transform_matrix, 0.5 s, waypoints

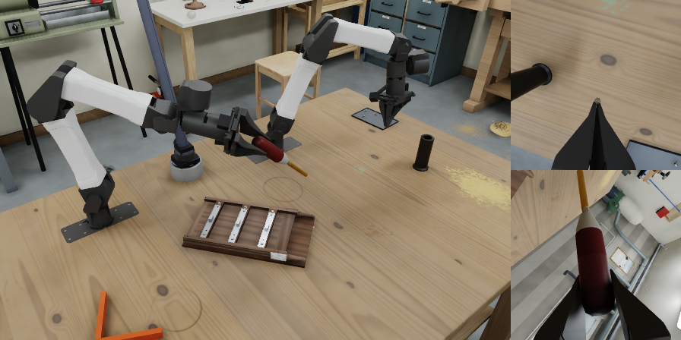R 322 63 233, 69 70 -21, -49 66 57, 35. L 288 578 106, 20 -2 -98, -98 -5 -19, 2. Camera 1027 -464 782, -67 47 -58, 59 81 -2
right matrix: -0.537 -0.491 0.686 0.322 0.288 0.657 0.697 0.063 -0.793 0.571 -0.211 0.233; gripper: 0.035
left matrix: 0.044 -0.980 0.195 0.288 -0.999 -0.048 -0.020 0.578 0.029 -0.194 -0.981 0.106; gripper: 0.002

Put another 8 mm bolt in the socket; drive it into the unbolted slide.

right matrix: -0.537 -0.491 0.686 0.321 0.288 0.657 0.697 0.063 -0.793 0.572 -0.211 0.234; gripper: 0.030
left matrix: -0.019 -0.969 0.248 0.354 -0.980 -0.031 -0.196 0.395 0.198 -0.247 -0.949 0.103; gripper: 0.000
